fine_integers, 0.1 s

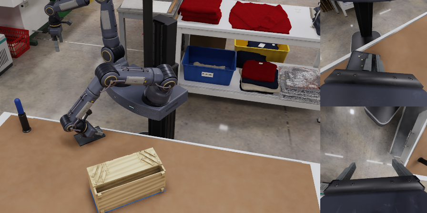R 235 -489 311, 0 0 -100, 71 71 0, 110. L 396 31 25, -70 11 -70, 15 99 -1, 10. Base. Camera 1134 1082 1186, -60 -51 -62, -66 75 2
23458,-48875,31140,-12049,-28994,-42,10980,39600,3103,2488,-1857,-23451,-688,1009,0,0,0

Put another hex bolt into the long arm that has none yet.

23472,-48870,31140,-12051,-28999,-26,11000,39682,3022,2230,-1861,-23453,-686,1009,-3,9,-4
